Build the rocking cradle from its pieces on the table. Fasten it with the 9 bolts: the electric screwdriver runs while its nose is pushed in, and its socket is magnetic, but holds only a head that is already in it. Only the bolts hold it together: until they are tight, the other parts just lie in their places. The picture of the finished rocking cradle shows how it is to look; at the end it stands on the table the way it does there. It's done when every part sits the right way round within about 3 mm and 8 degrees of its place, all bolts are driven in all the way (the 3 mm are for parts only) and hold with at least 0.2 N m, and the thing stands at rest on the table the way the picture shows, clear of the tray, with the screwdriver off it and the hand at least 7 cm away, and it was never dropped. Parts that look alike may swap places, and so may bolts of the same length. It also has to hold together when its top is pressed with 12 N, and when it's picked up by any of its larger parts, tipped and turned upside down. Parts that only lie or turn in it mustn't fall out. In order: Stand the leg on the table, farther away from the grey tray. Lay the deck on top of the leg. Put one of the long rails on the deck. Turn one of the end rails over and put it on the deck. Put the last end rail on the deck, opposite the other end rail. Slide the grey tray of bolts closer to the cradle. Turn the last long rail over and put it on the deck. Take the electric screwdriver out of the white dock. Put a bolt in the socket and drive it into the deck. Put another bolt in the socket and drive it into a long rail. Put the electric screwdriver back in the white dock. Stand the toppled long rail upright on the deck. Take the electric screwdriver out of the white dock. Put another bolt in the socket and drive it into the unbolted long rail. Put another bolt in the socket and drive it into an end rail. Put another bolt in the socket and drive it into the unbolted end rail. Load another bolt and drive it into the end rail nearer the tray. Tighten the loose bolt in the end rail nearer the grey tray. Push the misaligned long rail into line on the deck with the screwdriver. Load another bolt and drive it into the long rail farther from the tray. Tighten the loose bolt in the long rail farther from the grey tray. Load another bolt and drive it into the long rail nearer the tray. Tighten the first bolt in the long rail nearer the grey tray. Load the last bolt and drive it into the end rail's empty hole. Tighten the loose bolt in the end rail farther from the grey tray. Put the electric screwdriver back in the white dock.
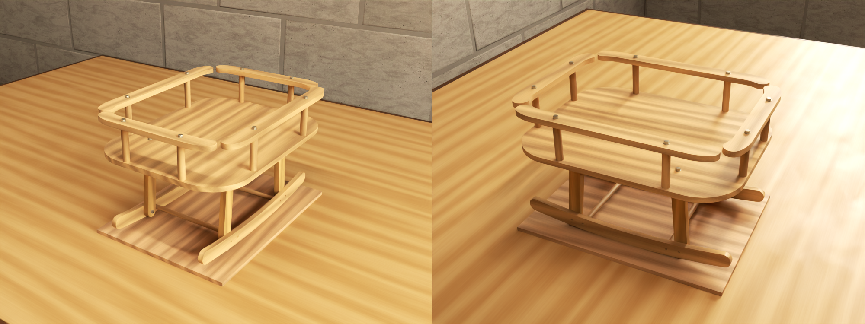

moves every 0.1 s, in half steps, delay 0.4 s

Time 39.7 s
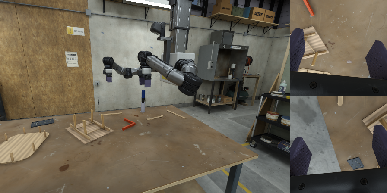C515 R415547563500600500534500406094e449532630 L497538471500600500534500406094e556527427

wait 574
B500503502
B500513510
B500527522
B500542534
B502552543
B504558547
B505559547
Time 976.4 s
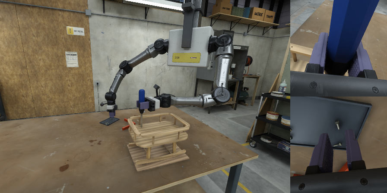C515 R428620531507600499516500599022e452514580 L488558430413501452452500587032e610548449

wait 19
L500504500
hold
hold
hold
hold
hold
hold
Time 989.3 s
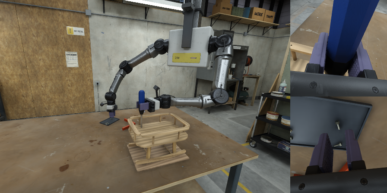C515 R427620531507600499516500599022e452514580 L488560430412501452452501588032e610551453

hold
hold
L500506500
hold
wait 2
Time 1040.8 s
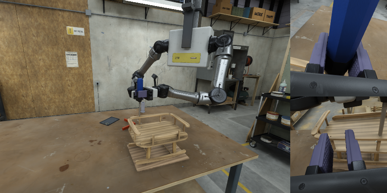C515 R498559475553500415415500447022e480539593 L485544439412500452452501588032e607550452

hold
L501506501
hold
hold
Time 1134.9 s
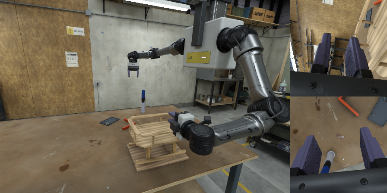C515 R473531534505591458401500488060e522480617 L527555389467498594499600502024e618544373

hold
hold
hold
hold
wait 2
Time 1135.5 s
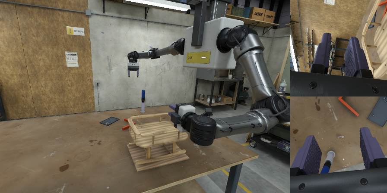C515 R473531534505591459401500488060e522480617 L527549389467497594499600502024e619543371

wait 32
B500497499
B500490497
B499479495
B498469493
B499459490
B499451488
B498444486
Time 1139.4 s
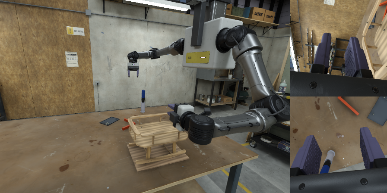C515 R473531537505591458401500488060e521480619 L525549391468498595499600502024e618543373

B499439485
L500502503 B500435484
B501433483
B502432483
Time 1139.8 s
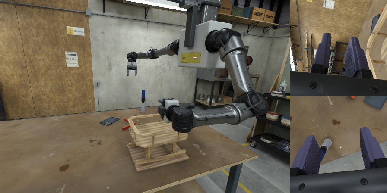C515 R467531558503591458400499491060e519480637 L516549411471497596499600502024e609543388

B502433483
B503435484
B504440485
B504445486
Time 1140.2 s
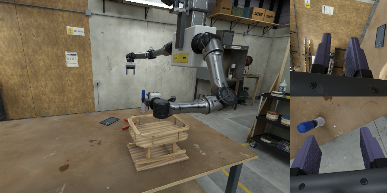C515 R462531587501591458400499495060e516480666 L503549438475497597499600502024e594543413

B504452488
B504460490
B503470492
B502479495
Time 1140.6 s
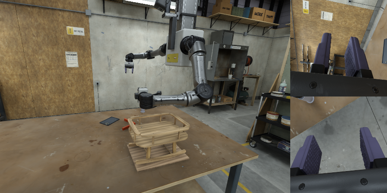C515 R454530623499591458400499501060e514480696 L488549472480497598499600503024e579543440

B501489497
hold
hold
hold
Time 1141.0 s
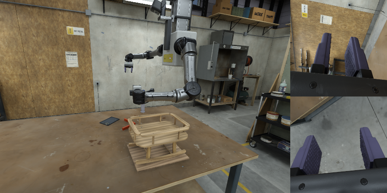C515 R451530642498591458400499504060e512480714 L480549490483497598499600503024e569543456

hold
hold
hold
hold
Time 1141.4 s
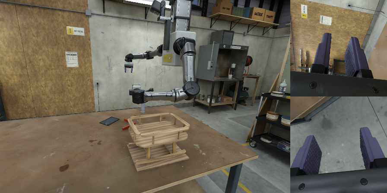C515 R451531643498591458400500504060e512480717 L480549491483497599499600502024e568543459

hold
hold
hold
hold
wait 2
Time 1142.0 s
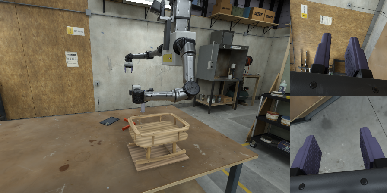C515 R450531644498591458400500504060e512480717 L479549491483497599499600503024e568543459

L497504503496498501540
L488516508487492507540
L478530515474484513540
L470544517461478520540
L467552517451476526540
L470552514445478529538
L474548510445482532500
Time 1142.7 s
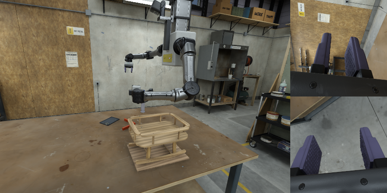C515 R450531643498591458400499504060e512480717 L478551492479503598496600496024e568543459

L477540505443486533500
L480534502443490533500
L483530499443494536500
L486526497443498536500
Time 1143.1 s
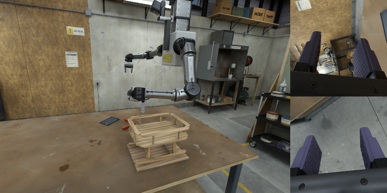C515 R450531644498591458400500504060e512480717 L471562496460532586481589459055e570544461

L487518498443502536500
L487512498445504535500
L490508501445506535500
L493504504446510536500
